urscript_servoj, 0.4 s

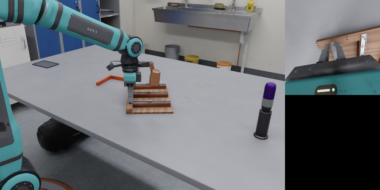R joints -6 -5 122 0 64 38, 559 47 49, -1 -1 -100, 53 85 -1, 22. Base. Camera 40 -858 526, 49 77 -41, 84 -54 -1
servoj([-0.0965, -0.0947, 2.1223, -0.0037, 1.1242, 0.6623])
rq_move(204)
set_base([0.000, 0.000, 0.0000])

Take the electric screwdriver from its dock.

servoj([-0.0966, -0.0983, 2.1142, -0.0036, 1.1365, 0.6622])
